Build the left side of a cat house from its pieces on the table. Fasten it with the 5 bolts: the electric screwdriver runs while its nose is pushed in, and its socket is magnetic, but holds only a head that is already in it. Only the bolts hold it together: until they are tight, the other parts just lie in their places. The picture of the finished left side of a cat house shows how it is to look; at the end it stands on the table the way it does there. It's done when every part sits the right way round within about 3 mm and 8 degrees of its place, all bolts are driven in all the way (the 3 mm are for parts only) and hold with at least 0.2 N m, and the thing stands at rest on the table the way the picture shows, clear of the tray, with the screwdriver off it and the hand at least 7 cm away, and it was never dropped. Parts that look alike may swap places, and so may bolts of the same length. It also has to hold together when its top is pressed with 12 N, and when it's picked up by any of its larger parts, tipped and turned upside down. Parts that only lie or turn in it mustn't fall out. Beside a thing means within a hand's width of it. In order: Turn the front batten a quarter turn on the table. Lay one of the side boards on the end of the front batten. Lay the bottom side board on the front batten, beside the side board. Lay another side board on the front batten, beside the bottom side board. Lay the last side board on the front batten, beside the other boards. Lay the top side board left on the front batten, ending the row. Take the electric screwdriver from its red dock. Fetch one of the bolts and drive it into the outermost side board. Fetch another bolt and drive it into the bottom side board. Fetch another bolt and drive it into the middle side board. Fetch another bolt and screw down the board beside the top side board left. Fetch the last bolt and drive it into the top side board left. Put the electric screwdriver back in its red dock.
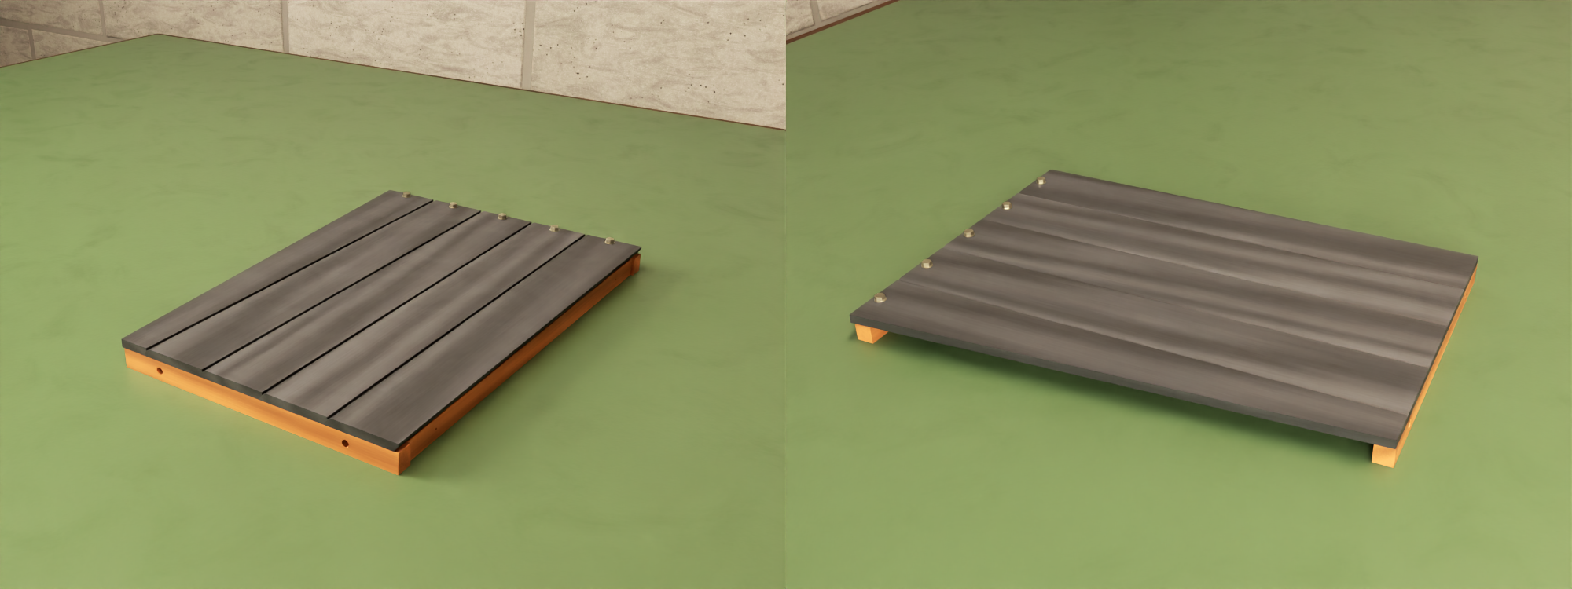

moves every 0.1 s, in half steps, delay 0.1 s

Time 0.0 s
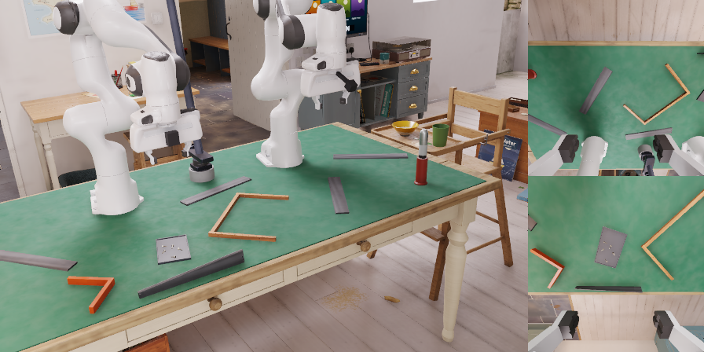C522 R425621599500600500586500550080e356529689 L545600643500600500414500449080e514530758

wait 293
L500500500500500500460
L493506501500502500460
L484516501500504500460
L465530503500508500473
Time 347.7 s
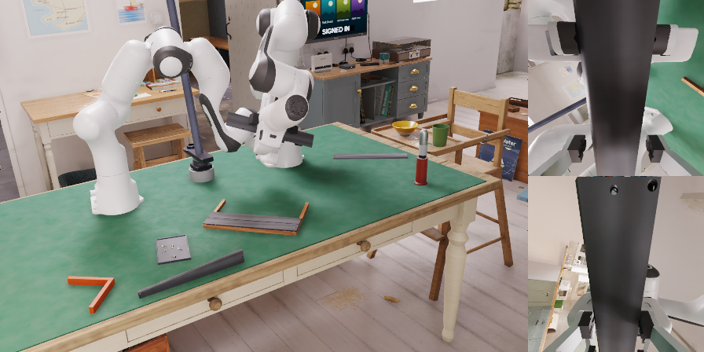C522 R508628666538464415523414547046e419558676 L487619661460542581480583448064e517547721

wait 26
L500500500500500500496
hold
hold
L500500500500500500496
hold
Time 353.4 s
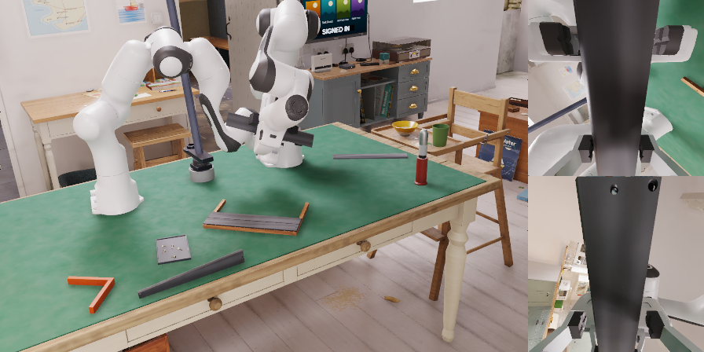C522 R508628666538464415523414547064e419558676 L487619661460542581480583448046e517547721

R493508514
R490510522
R487514531
R484516539
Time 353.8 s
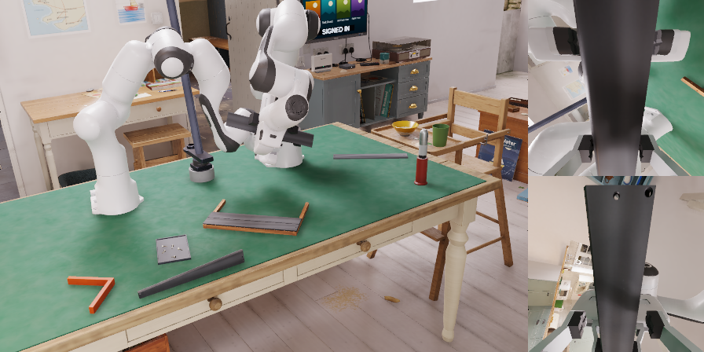C522 R506629669538464415523414546064e419559677 L487619661460542581480583448046e517547721

R483516536
R487510527
R495504515
hold
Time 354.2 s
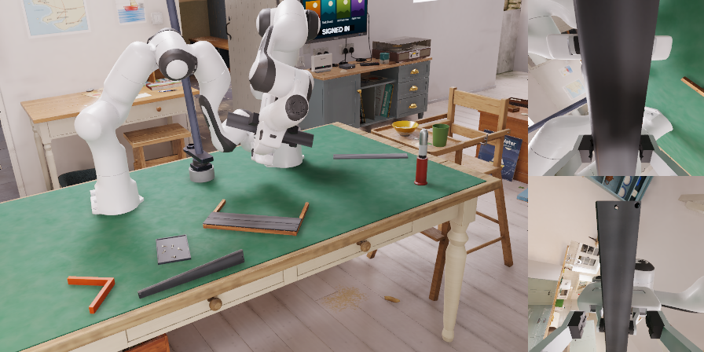C522 R503632676538464415523414547064e421560680 L487619661460542581480583448046e517547721

hold
hold
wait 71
L509502500496500498500
L521504501493500497500
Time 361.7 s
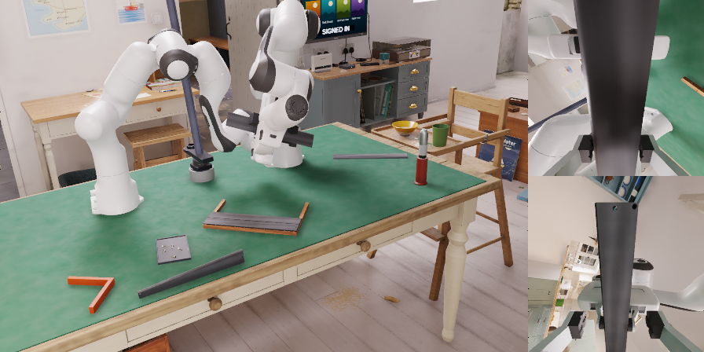C522 R503632676538464415523414547064e421561681 L487619661460542581480583448046e517547721

L540508504486498493500
L560514505477500489500
L580520505468500484500
L591524509461500479500
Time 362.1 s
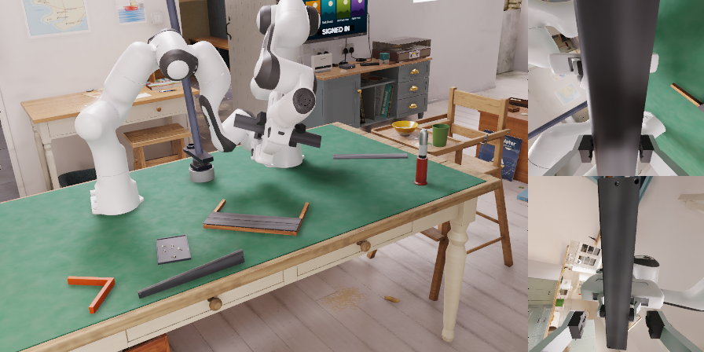C522 R503632676538464415523414547064e421561681 L495621662461552576484578439046e518543726

R497504507 L599524512459500478500
R493508514e507508499 L603522512458500477500
R489510513505500498500 L604522510458500477500
R487508500514498494500 L604522506458500477500
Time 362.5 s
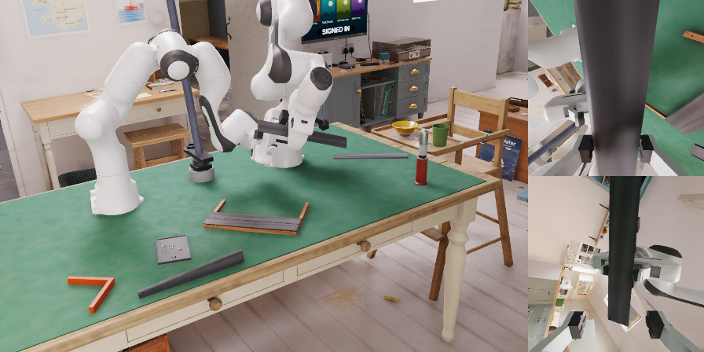C522 R502633678538464415523414547064e422561681 L515627664470575558493560420046e517536740

R485496471526496488500 L603522508459500478500
R484488437538496485500 L604522510459500478500
R486482409550496480500 L605522508458500477500
R486482400558496477500 L604520506458500477500
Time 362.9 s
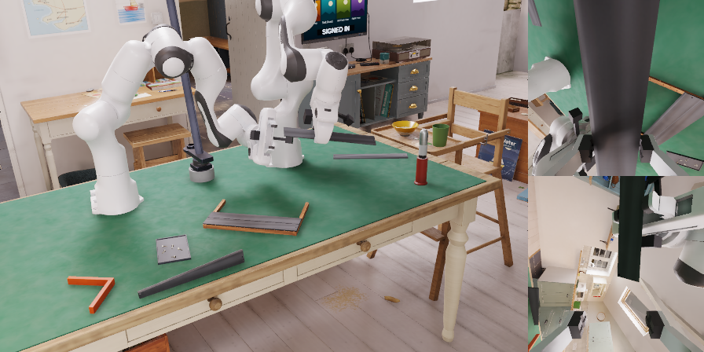C522 R499633672538477410515406531064e417555676 L537632666482593533501534406046e517531753

R482488394561500474500 L593518505461500479500
R480496390563504475500 L577516506467500482500
R478506389563510475500 L556512505477500487500
R476510393561514474500 L536504504485500490500
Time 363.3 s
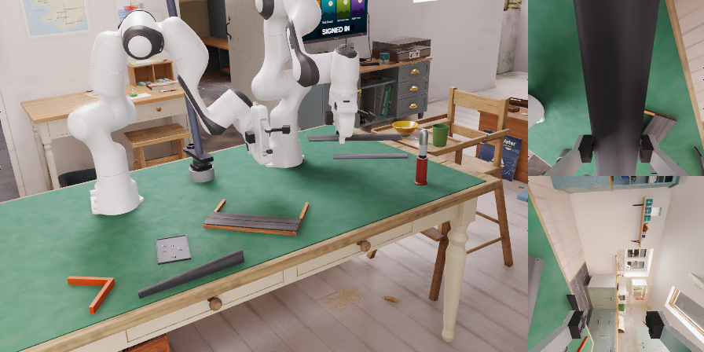C522 R496631651537509407496401488064e397541669 L556636668496600507503507400046e516530761

R472516398561518474500 L517502502
R469520398562520477500
R460522403561524479500
R452522410560528478500
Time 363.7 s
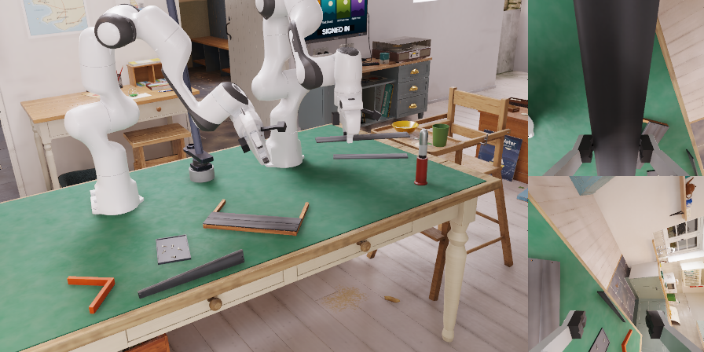C522 R490634630530544415474418449064e385535668 L561636668500600500503500400046e516529762

R441522425558534481500
R428522437556538485500
R416522453555542487500
R406522464552544489500
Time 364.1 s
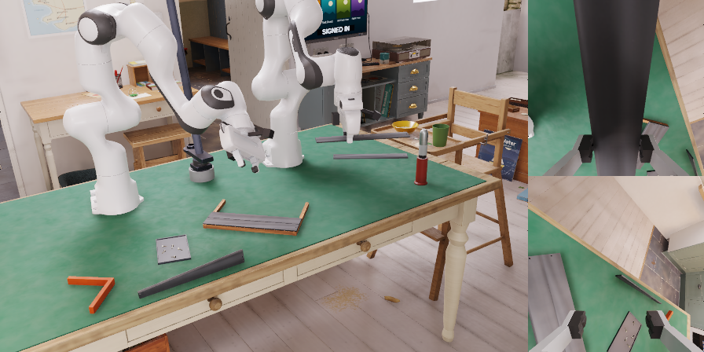C522 R478638614521572434450450430064e378533667 L561636668500600500503500400046e516529762

R400520476549546495500
R397520484547548498500
R393520486547548498500
R391520487547548498500
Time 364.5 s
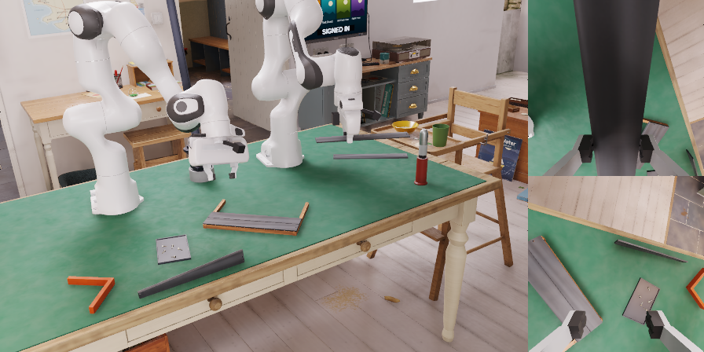C522 R458642608507591460425479438064e371530673 L561636668500600500503500400046e516529762

R398516491545546499500
R411512497539540501500
R434508499530530501500
R456506499521520501500
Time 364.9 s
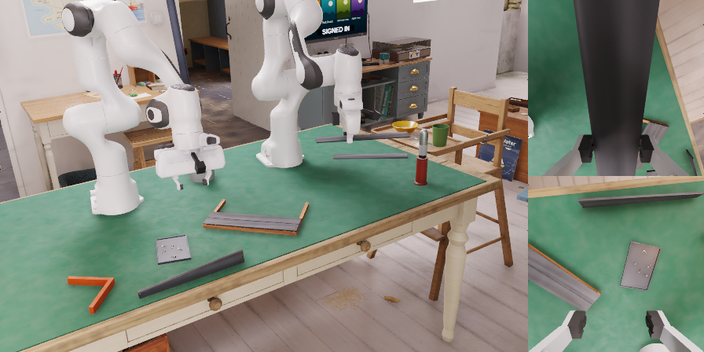C522 R437646605501599490408497462064e366529678 L561636668500600500503500400046e516529762

R479502499512510503500
R492500498504504502500
hold
hold
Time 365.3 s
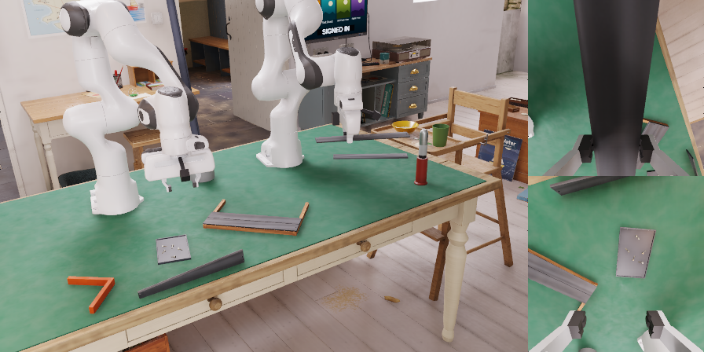C522 R431646605500600500404500471064e365529678 L561636668500600500503500400046e516529762

hold
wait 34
L496504500
L489510499498500499500
L475524497497502501500
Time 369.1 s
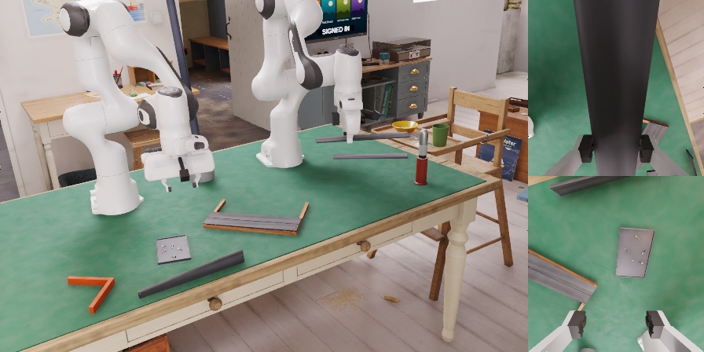C522 R431646605500600500404500471064e365529678 L561637668500600500503500400046e516529762

L459540493497504501500
L441554489496504500500
L429562486496506500500
L425564486495508502500
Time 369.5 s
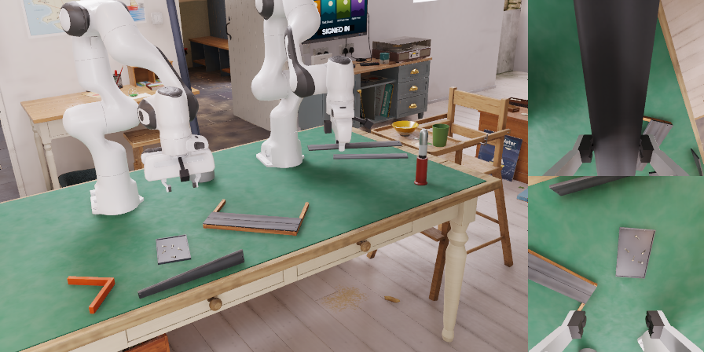C522 R431646605500600500404500471064e365529678 L553644666500600498502498400046e516530760

L423564485495508502500
L420564481493506501500
L417566478493508501500
L418564476495508502500
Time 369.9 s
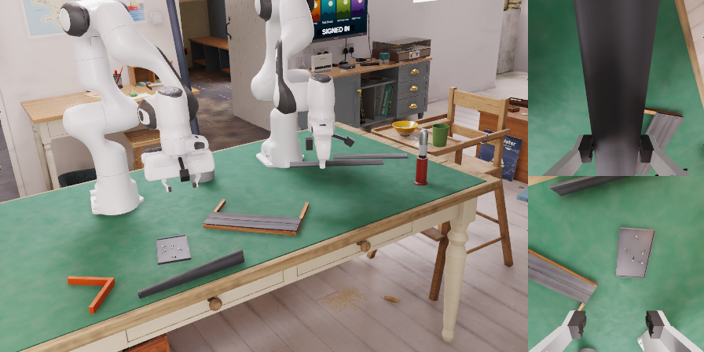C522 R431646605500600500404500471064e365529678 L536658663499600494497494400046e516532751

L418560476495508502500
L416552477494510499500
L412546475493510501500
L406538474493510501500
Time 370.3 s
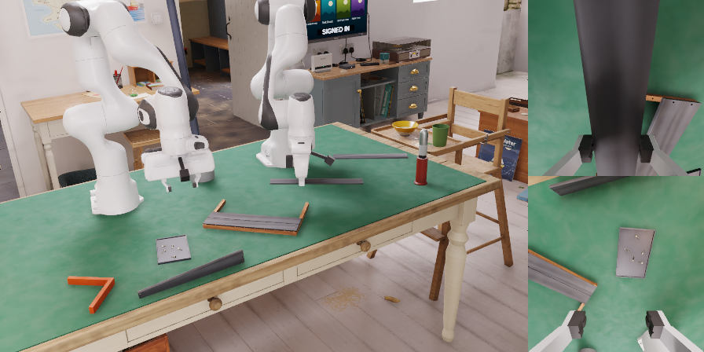C522 R431646605500600500404500471064e365529678 L519671658498600491491490401046e516536738

L401530479493510501500
L399518484494512499500
L400510487494512499500
L401504488494510499500
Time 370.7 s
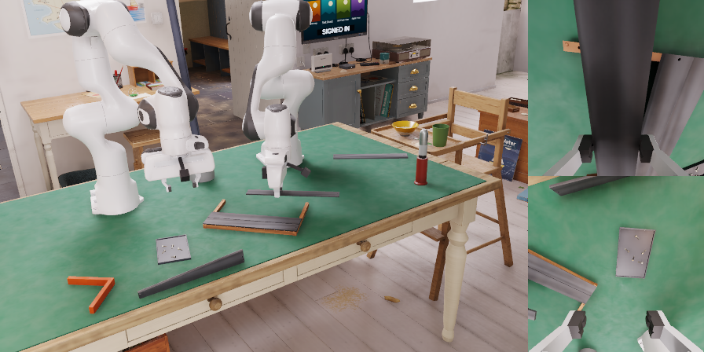C522 R431646605500600500404500471064e365529678 L499677653497599486483486402046e510541730

L404504491493510501500
L417508493495510502500
L433520496496508500500
L454530498
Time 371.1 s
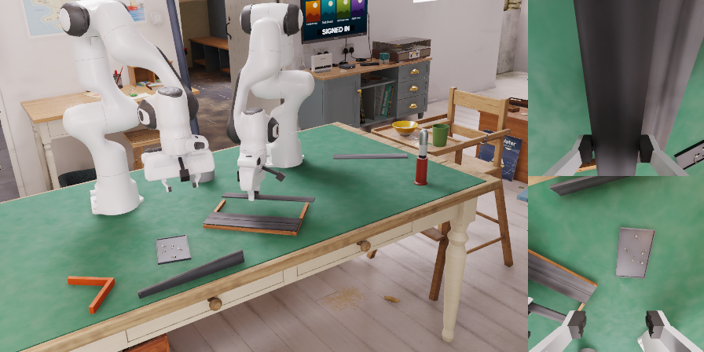C522 R431646605500600500404500471064e365529678 L479679651496598483476482405046e502543727

L473538500
L489536499
L496530500
L500518500
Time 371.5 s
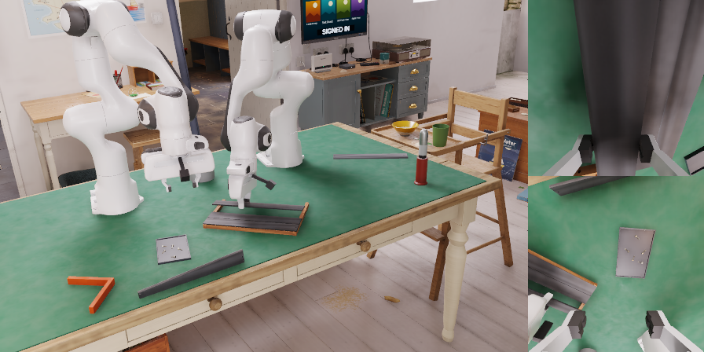C522 R431646605500600500404500471064e365529678 L472686651496598482475481405046e496548722

hold
L500500500500502500500
hold
hold
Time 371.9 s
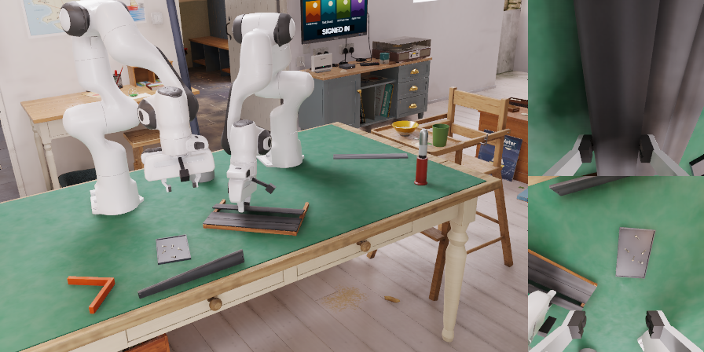C522 R431646605500600500404500471064e365529678 L472688651495598482474481405046e495549720

hold
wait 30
L498504499
L498508499500498500500
L498508499
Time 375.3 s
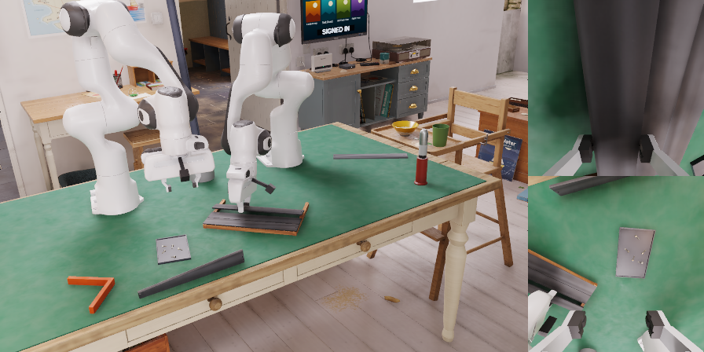C522 R431647605500600500404500471064e365529678 L472689651495598482474481405046e496550720

L501506498
L500506500
L500506500
hold
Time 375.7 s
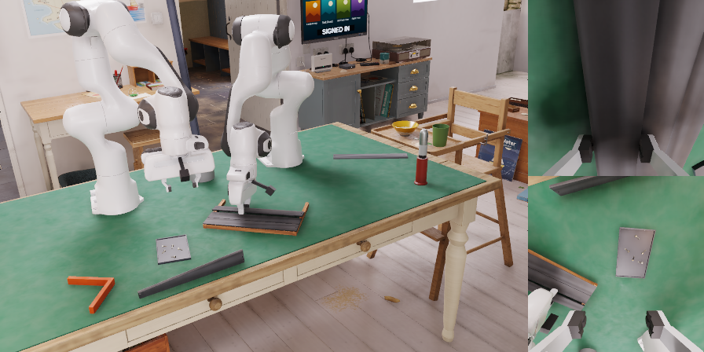C522 R431646605500600500404500471064e365529678 L472690651495598482475481405046e495551719

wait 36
L500498500
L500496500
L500494500
L501498503
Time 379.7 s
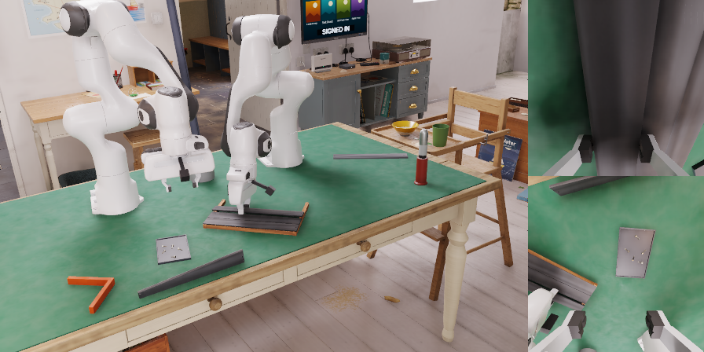C522 R431646605500600500404500471064e365529678 L471690651495598482475481405046e495551719

hold
L501504503
L500504500
hold
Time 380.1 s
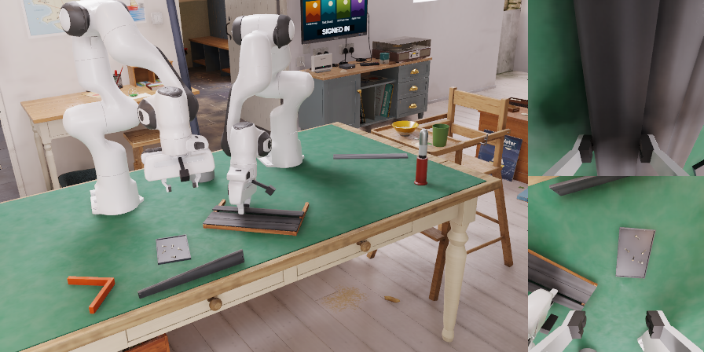C522 R431646605500600500404500471064e365529678 L472690651495598482475481405046e495551719

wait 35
L500500500500500500514
L500500500500500500513
hold
hold
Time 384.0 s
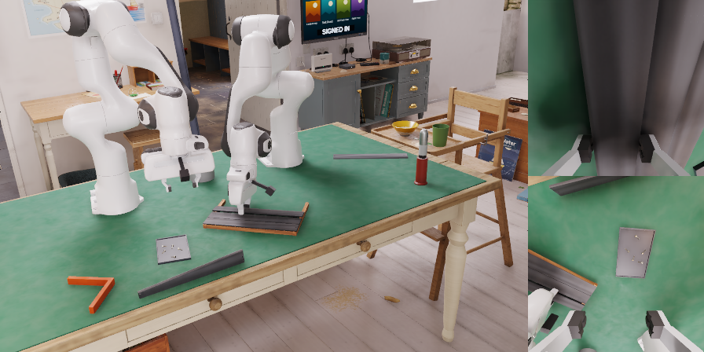C522 R431646605500600500404500471064e365529678 L472690651495598482475481405054e495551719

hold
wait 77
L500496500
L500486500
L504472502500502500505
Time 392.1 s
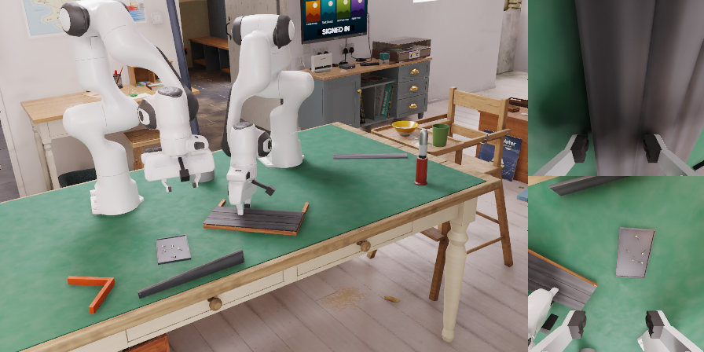C522 R431647605500600500404500471064e365529678 L472690651495598482475481405059e495551719

L513454506500504500500
L528446511501512498500
L553456519500524496500
L576472528501534494500
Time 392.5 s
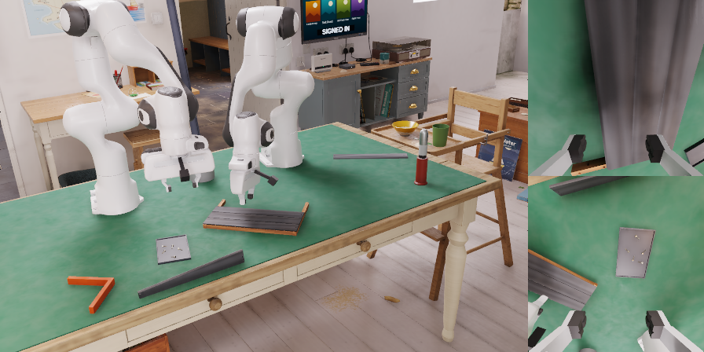C522 R431647605500600500404500471064e365529678 L476680653495598482468481407064e499545725

L593482534502540492500
L601486535502544492500
L604490537503546493500
L604490537503546493500
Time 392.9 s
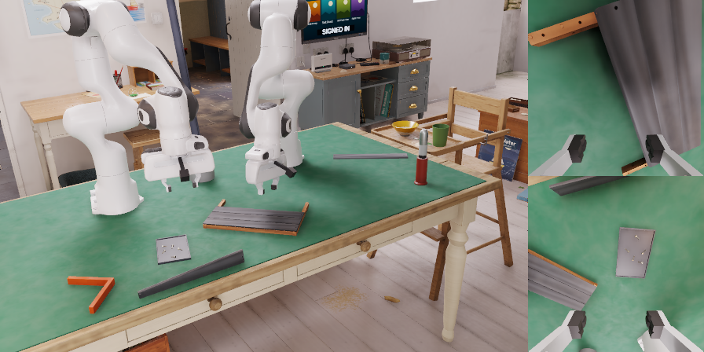C522 R431647605500600500404500471064e365529678 L495676660496599483441484421064e510539732

L604488537502544492500
L605488540502544492500
L603488541503544493500
L601488540503546493500
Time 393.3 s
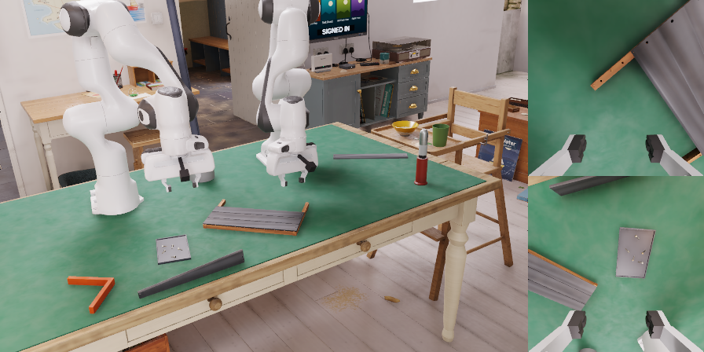C522 R431647605500600500404500471064e365529678 L517674668496599486417489446064e519536740

L602486538502546492500
L600488542501544494500
L597488542501544494500
L595490548503546493500
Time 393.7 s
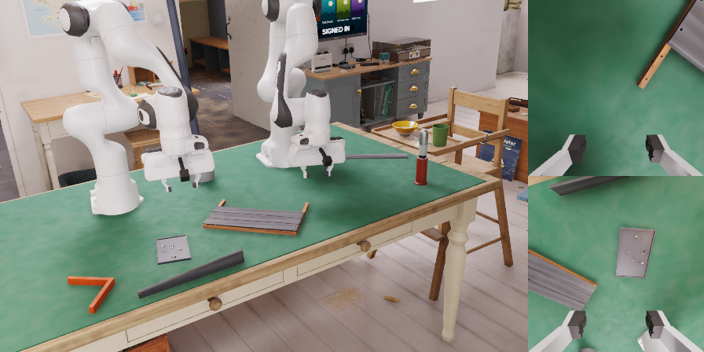C522 R431647605500600500404500471064e365529678 L538672677496599488403494477064e523533748

L594492554503546493500
L589496563503548493500
L583500571503548495500
L578502578501546494500
